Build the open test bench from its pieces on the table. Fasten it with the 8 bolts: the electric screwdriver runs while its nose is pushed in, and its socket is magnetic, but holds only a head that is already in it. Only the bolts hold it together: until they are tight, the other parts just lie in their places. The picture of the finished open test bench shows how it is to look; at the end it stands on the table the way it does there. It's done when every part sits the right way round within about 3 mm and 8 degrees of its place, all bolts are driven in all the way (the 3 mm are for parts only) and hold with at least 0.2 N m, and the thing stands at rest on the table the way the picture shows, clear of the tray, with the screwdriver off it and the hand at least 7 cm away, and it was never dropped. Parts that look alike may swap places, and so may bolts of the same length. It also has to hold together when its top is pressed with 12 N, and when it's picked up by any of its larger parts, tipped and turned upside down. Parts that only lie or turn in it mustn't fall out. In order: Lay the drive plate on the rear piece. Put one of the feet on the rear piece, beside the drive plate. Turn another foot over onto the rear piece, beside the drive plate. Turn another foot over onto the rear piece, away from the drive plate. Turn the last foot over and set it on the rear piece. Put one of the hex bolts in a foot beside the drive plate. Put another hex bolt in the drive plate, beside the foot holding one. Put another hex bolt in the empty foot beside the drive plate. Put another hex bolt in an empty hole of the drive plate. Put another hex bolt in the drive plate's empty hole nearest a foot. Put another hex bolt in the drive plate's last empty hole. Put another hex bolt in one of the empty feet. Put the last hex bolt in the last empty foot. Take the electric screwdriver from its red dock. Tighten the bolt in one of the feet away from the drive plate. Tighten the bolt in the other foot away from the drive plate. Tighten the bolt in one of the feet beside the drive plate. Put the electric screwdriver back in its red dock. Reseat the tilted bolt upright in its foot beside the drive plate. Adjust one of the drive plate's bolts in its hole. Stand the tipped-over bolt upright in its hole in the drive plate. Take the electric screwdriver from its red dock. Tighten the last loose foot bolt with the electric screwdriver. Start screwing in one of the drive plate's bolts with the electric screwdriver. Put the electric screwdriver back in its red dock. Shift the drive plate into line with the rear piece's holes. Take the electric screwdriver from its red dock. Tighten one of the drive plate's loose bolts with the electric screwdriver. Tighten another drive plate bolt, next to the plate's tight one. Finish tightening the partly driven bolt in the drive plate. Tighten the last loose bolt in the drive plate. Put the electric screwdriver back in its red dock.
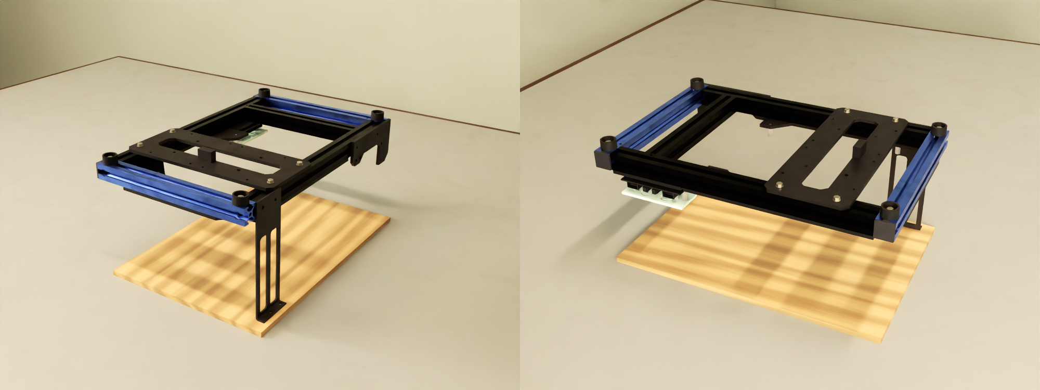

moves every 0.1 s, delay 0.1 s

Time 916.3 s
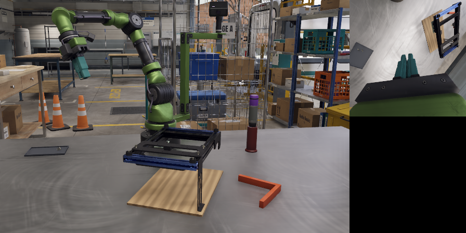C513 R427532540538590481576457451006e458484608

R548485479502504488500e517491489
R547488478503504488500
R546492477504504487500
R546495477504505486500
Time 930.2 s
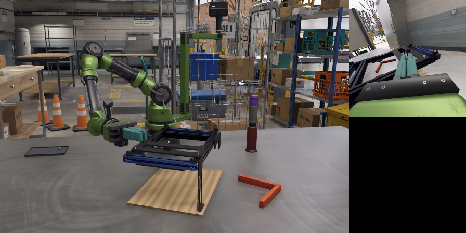C513 R481567479572496431431500428006e424513570

hold
hold
hold
hold
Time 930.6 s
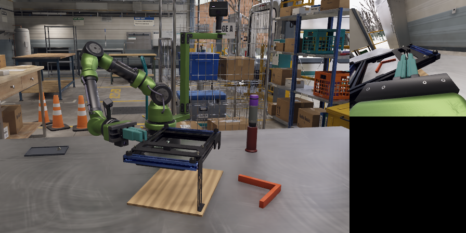C513 R481567479572496431431500428006e424513570

hold
hold
hold
hold
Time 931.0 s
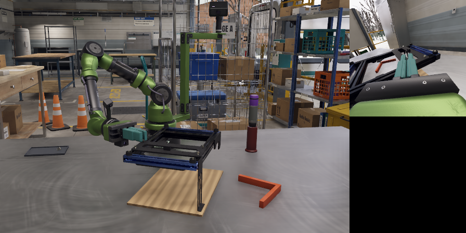C513 R481567479572496431431500428006e424513570

R501500499
hold
R501500500
hold
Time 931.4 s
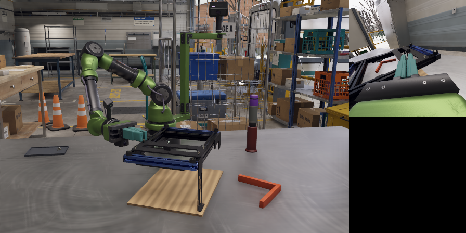C513 R481567479572496431431500428006e424513570

hold
hold
hold
hold
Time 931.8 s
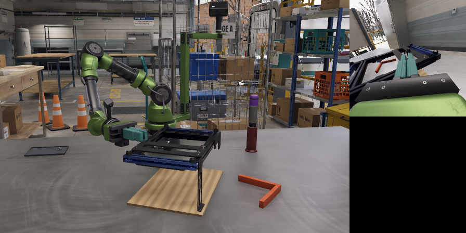C513 R481567479572496431431500428006e424513570

hold
hold
hold
hold
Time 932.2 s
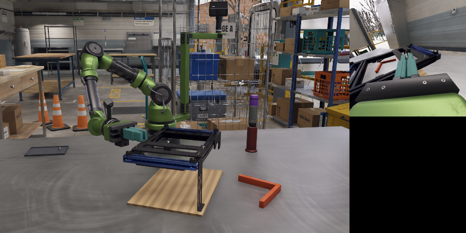C513 R481567479572496431431500428006e424513570

hold
hold
hold
hold
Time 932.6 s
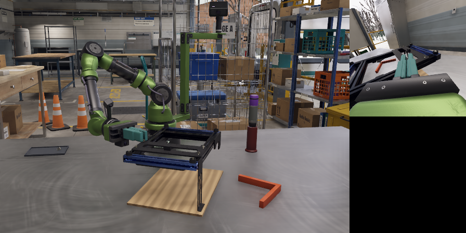C513 R481567479572496431431500428006e424513570

hold
hold
hold
hold
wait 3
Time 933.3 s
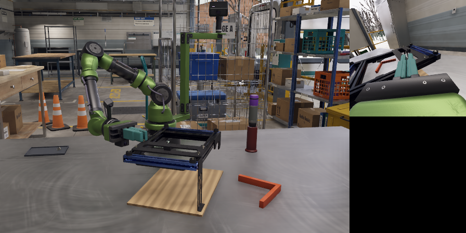C513 R481567479572496431431500428006e424513570

hold
hold
hold
hold
hold
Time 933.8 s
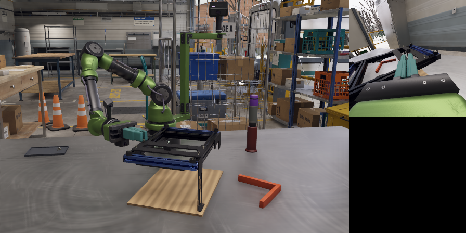C513 R481567479572496431431500428006e424513570

hold
hold
hold
hold
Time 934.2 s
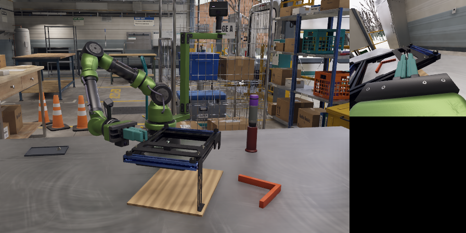C513 R481567479572496431431500428006e424513570

hold
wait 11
R500500500500500500515
R500500500500500500509
hold
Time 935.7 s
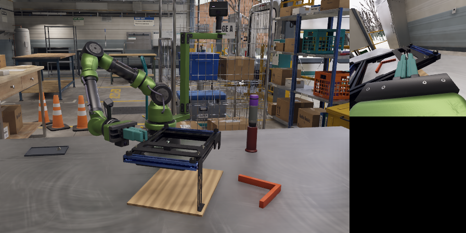C513 R481567479572496431431500428006e424513570

hold
R500497500
R500491501500499501500
R497489505499498503500
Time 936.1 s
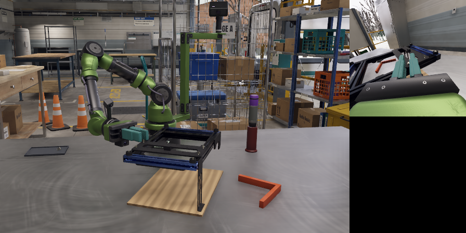C513 R481567479572496431431500428015e424513570

R492494510497497507500
R486501516495496511485
R482507520494495514500e499496519
R479510522494494516500e497499521
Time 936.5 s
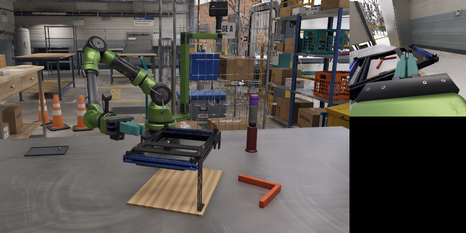C513 R478564483575501434435490425001e426508575

R478510522495494516500
R478510522495494516500
R479511522496493516500
R478512523496493517500
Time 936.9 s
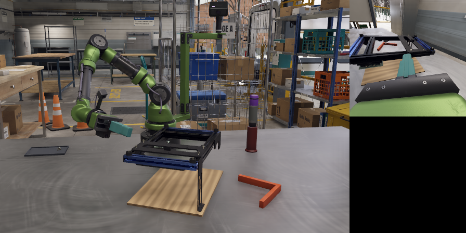C513 R468569493579514440447468422000e426506583

R478513524496494517500e501498519
R478513524497494516500
R477513523498493516500
R476513522498493517500
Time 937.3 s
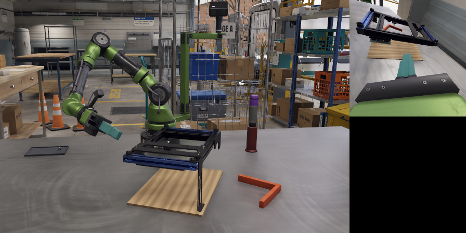C513 R458574504578532447465452420000e427504590

R476513523498493517500
R475513525499493516500e503498514
R472513526500493516500
R471513525500493517500
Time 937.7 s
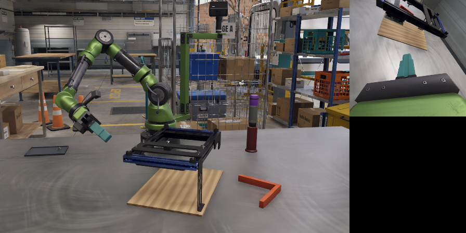C513 R447580514573550454487443419000e430502595

R472512525501493517500
R472511525501493517500e506495509
R472511525502493516500e504499512
R472511524502493516500
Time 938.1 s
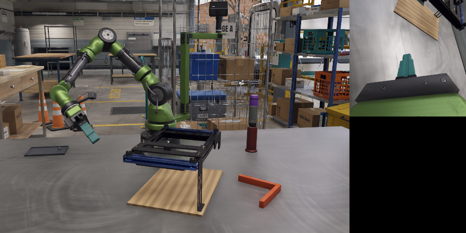C513 R434585525562568461511443418000e432500599

R473510525503492516500
R473510526504492516500
R471511525504493516500e505497506
R470512526504493516500
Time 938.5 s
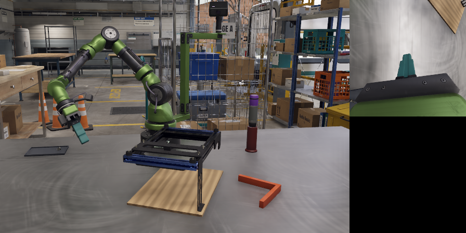C513 R421590537548583471533452419000e435498602

R469511527505492516500
R468510529506492516500e503499506
R469509529507493515500e502501509
R470508529507493515500
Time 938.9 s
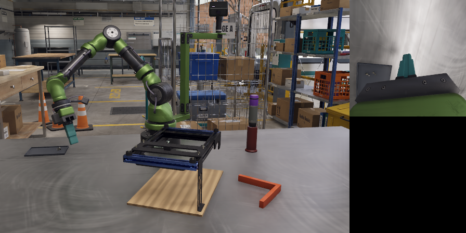C513 R407595549529594482553468421000e436497605

R470507528507492515500e503499505
R473507526508493513500e501501506
R479508522507494511500
R485508517505496508500e499503504
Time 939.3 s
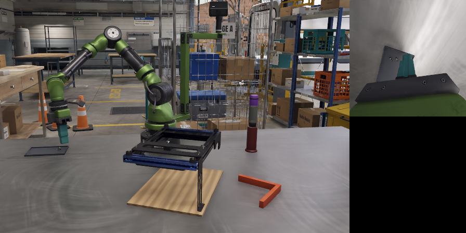C513 R394598561509599494566490426000e437498608

R490508510503498505500
R495508504502499503500e495506503
R499507501
R500505500
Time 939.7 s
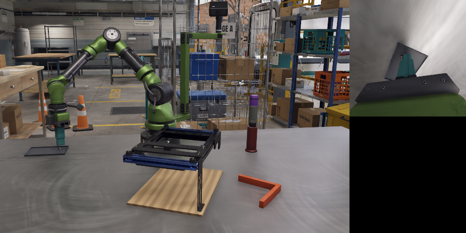C513 R389602566500600500570500428000e435499609

hold
hold
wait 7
R500501501
R500502501
